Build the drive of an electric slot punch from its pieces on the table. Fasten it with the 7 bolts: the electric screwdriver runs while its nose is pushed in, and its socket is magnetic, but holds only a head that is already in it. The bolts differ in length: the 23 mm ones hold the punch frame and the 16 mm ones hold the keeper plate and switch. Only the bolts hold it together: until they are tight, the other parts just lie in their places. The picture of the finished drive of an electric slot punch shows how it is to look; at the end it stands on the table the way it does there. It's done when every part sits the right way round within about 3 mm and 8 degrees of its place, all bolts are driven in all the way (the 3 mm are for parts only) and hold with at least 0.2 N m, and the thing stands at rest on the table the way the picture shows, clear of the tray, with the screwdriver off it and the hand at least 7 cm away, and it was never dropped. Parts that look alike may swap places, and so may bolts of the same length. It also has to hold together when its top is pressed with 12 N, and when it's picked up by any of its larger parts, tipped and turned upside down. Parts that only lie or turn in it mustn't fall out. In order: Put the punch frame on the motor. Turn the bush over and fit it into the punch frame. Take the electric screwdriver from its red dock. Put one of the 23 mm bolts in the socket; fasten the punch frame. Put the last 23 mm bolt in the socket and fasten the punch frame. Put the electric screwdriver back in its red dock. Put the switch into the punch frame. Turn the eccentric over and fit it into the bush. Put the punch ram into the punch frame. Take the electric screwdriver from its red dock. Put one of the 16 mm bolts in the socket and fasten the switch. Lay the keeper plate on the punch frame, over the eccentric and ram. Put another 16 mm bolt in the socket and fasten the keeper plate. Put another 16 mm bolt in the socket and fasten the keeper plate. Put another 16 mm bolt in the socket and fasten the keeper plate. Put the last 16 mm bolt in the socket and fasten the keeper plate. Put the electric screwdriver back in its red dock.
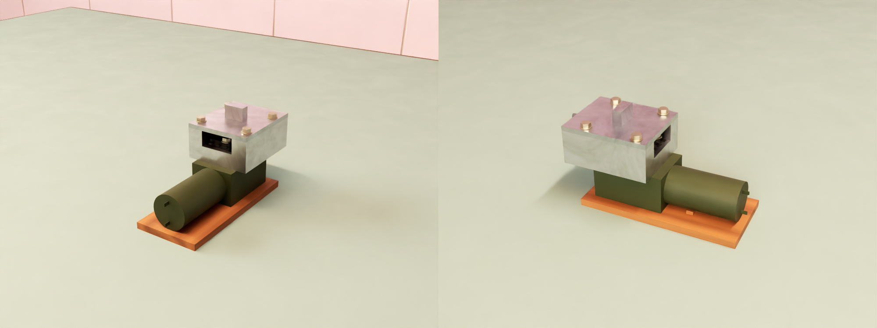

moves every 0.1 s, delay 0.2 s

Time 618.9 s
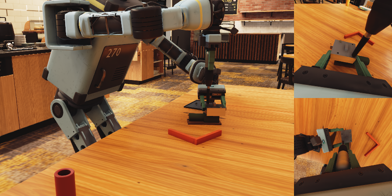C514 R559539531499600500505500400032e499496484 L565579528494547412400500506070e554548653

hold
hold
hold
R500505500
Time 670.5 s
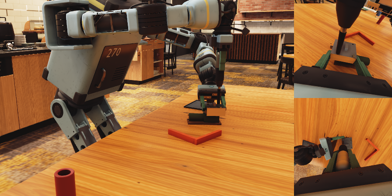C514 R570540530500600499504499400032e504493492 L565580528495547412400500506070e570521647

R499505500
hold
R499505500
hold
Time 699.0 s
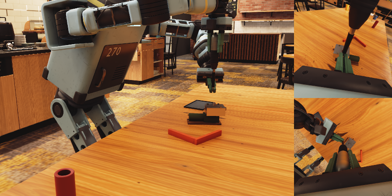C514 R566524540500600499574500433032e505485496 L566563540495546411400500505003e570504659

R499499501500482500500
R499499500500498500500
R499501499500516500500
R500501500500530500500
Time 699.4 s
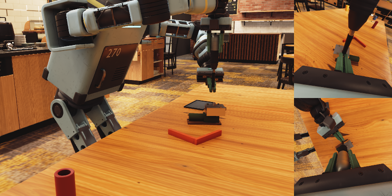C514 R566524540500600498590499457032e505485497 L566563540495546411400500506003e570505659

R500501500500539500500e500498500
R500500500500544500500
R500499499501544500500
R500499499500539500500
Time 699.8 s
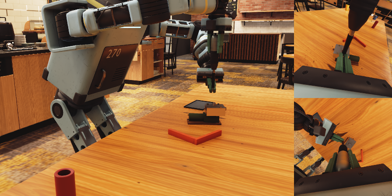C514 R566525540500600499561499421032e505484497 L566563540495546411400500506003e571505659

R500501500500532501500e500497501
R501501500500522501500
R500500500500512500500
R500499500500505500500
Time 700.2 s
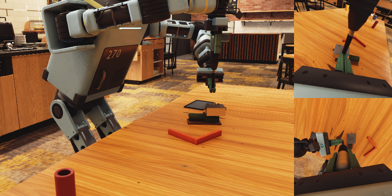C514 R566524540499600500511500401032e505484497 L566563540495546411400500506001e571505659

hold
hold
hold
hold
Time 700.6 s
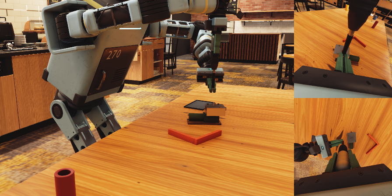C514 R566524540499600500504500400032e505484497 L566563540495546411400500505003e571505659

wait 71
L500500500500501500540
L500500500500501500540
L500500501500500500540
L500501501500499500540
L500501500500499500540
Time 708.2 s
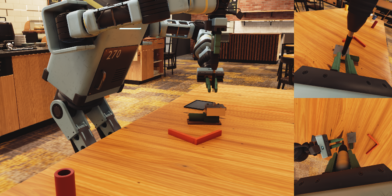C514 R566525540499600500504500400032e505484497 L566563540494546411400500507022e571504659

L500500500500500500540
L500500500500500500526
hold
hold
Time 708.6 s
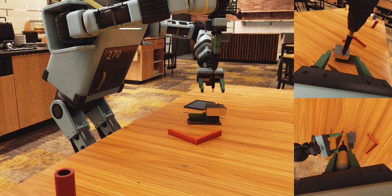C514 R566525540499600500504500400032e505484497 L566563540495546411400500506087e571505659

hold
L500501500
L500507498
L499514496
R499500497 L499523494501501500500
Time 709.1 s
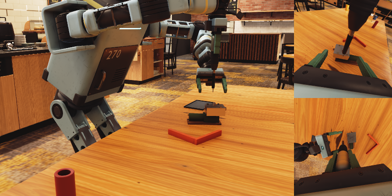C514 R566525540499600500504500400032e505484497 L566564540495546411400500506092e571506659

R498502493 L500530492
R495504486 L499527487501500500500
R492505480 L499520483
R491505475 L499512483
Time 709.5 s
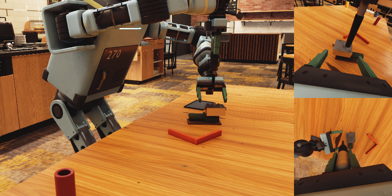C514 R565526537499600500504500400032e504485493 L566575536494547412400500507092e571515654

R492506473 L500508486
R493506474 L500505491
R493506477 L500503495500500500460
R493507482 L500501498500500500460
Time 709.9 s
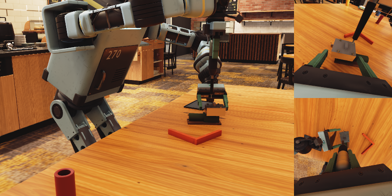C514 R561529526499600500504500400032e499487484 L565579530494547412400500506092e571519647

R495508488e492502489 L500500499500500500460
R497506494 L500500500500500500460
R499503498 L500500500500500500490
L500500500500500500490
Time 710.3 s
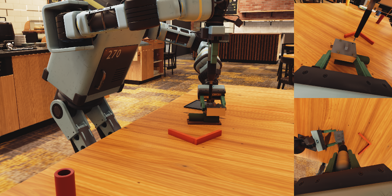C514 R559532520499600500504500400032e496489479 L565580529494547412400500506070e571519647

R500499500 L500500500500500500490
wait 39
R500500500
hold
R500502499
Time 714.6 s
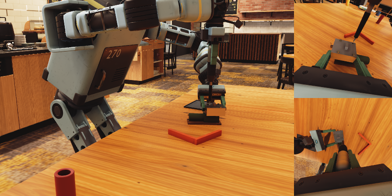C514 R559533520499600500504500400032e496489479 L565580529494547412400500506070e571519647

R500503499
R499504500
R499504501
R500504500
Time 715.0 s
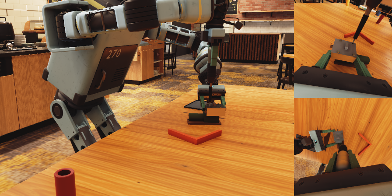C514 R559534519499600500504500400032e495490478 L565580529494547412400500506070e571519647

R500503500
hold
R500500501
hold
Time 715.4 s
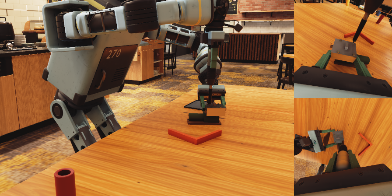C514 R559536520498600500504500400032e495491478 L565580529494547412400500506070e571519647

hold
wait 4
R500500500
R500503500
R500506500
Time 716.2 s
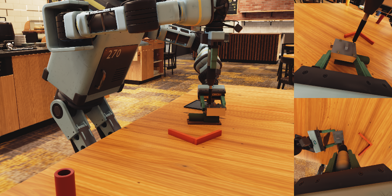C514 R559536520498600499504500400032e496491478 L565580529494547412400500506070e571519647

R500508500
R500508500
R500508500
R500505500
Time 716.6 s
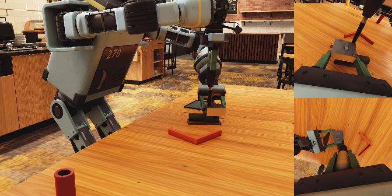C514 R559538520498600499504499400032e496492478 L565580529494547412400500506070e571519647

hold
R500505500
hold
hold
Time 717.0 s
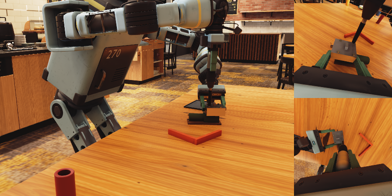C514 R559538520498600499504499400032e495493478 L565580529494547412400500506070e571519647

hold
R500505500
hold
R500506500
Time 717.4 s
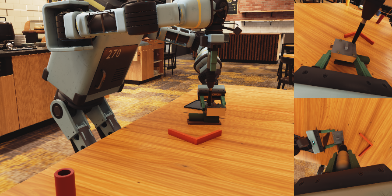C514 R559539520499600499504499400032e495493478 L565580529494547412400500506070e571519647

hold
hold
hold
hold
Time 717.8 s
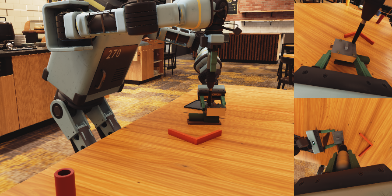C514 R559539520499600499504499400032e495493478 L565580529494547412400500506070e571519647

hold
hold
R500505500
hold
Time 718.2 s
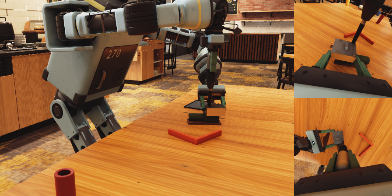C514 R559539520499600499504499400032e495493478 L565580529494547412400500506070e571519647

R500505500
hold
R500506500
hold
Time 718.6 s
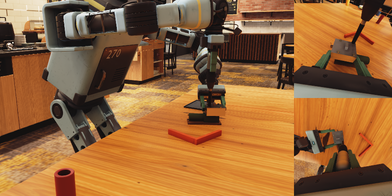C514 R559539520499600499504499400032e495493478 L565580529494547412400500506070e571519647

hold
hold
hold
hold
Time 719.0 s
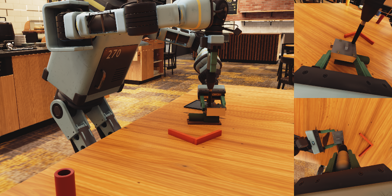C514 R559539520499600499504499400032e495493478 L565580529494547412400500506070e571519647

hold
R500505500
hold
R500505500
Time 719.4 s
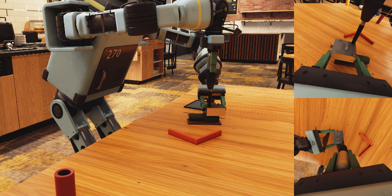C514 R559540520499600499504499400032e495493478 L565580529494547412400500506070e571519647

hold
R500505500
hold
R500506500
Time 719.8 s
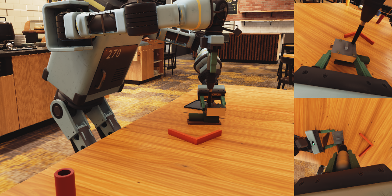C514 R559540520499600499504499400032e495493478 L565580529494547412400500506070e571519647

hold
R500505500
hold
hold
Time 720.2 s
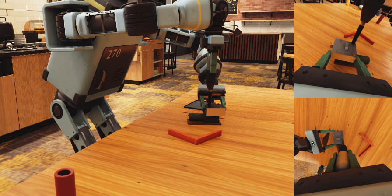C514 R559540520499600499504499400032e495493478 L565580529494547412400500506070e571519647

hold
hold
hold
hold
R500506500
hold
R500505500
hold
hold
hold
hold
hold
hold
R500506500
hold
R500505500
hold
hold
hold
hold
hold
R500506500
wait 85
R501505500
R501504500
R500502501
R500498501
R500492501
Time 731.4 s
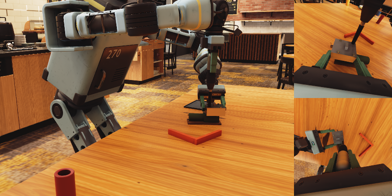C514 R559540520498600499504499400032e496493478 L565580529494547412400500506070e571519647

R500485501
R497477495 L500499500500500500520
R493478483 L500499501
R488483470 L501495506
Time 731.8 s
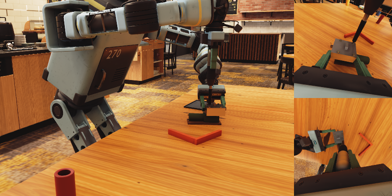C514 R559535520499600500504500400032e496492479 L565580529494547412400500506070e571519647

R483489460 L501492514
R480492455e472497471 L501490520501497504500
R478493453 L501489526503494511500
R477493454 L501489526506488522500
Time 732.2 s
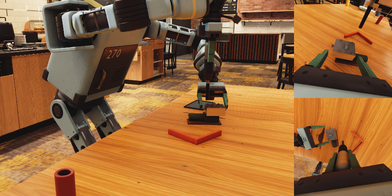C514 R553529506499600500504500400032e489489471 L566577533495547412400499506090e571517650

R478493455e469498477 L501490521510480533500
R479496454500501500500 L501494518512474540500
R480495451 L502495518513470542500
R481494451 L501495519513468541500
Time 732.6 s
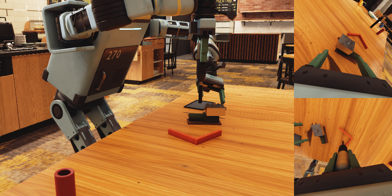C514 R541526483499600500503500400032e471489457 L567572544495557418414455474090e572503657

R481493453e473497487 L501495520512467539500e497486510
R480493453 L501496521512466538500
R479493453 L501495521512464537500
R479494452 L501494520513462535500
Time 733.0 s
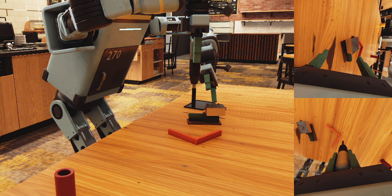C514 R533523461499600500503500400032e459489451 L567570553496569428477429433090e571496662

R480494453e480497494 L500496520512461534500
R482494457 L502496520512460532500
R485495464 L502495520512458530500
R489499474 L502495521512457529500
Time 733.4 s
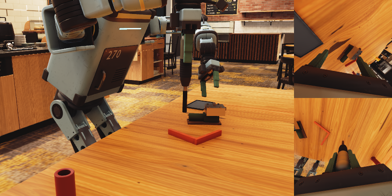C514 R523521441499600500503500400032e451488448 L568568562496580440553451431090e568494667

R493497484 L503492521512456527500e497491506
R497497492 L502493521512454525500
L501494520512453523500
L502494520511453521500e498490502
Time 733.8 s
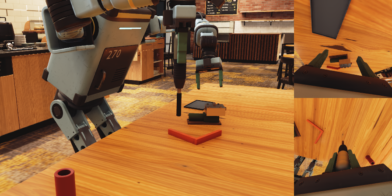C514 R520520433499600500503500400032e449489448 L569565571497588453595488472090e567492670

L503494520511452519500
R500499501500501500500 L503494521511450517500
L503493521511450515500e498491502
L502493521511450514500
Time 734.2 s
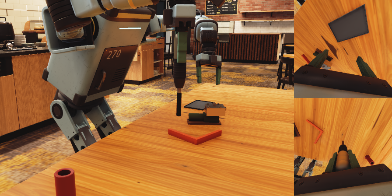C514 R520520433499600500503500400032e449488448 L570562581499595469583518552090e566488672

L502494521511449512500
L502495521512448509500e499491499
L502493520511448507500
L501494518510452505500e499490499
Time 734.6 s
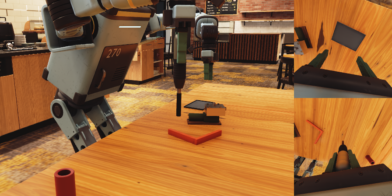C514 R520520433499600500502500400032e449488448 L571559590499599486518514597090e565484672

L500494516509458502500
R500499500 L500495512507468501500
L499498507504481501500
L500498503502491500500
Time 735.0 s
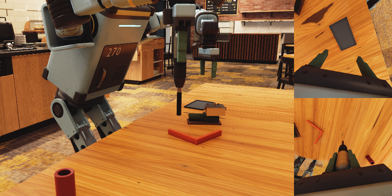C514 R520520433499600500502500400032e448487448 L571557597500600499456501590090e565481672

hold
hold
L500500500500500500500
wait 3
B499498500
B497494500
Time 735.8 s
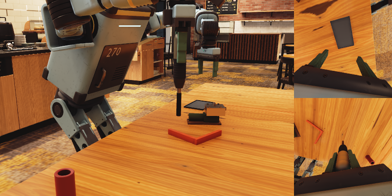C514 R520520433499600500502500400032e448487448 L571556598500600501449499586090e565481672

B496489500
B494485500
B492481501
B491478501
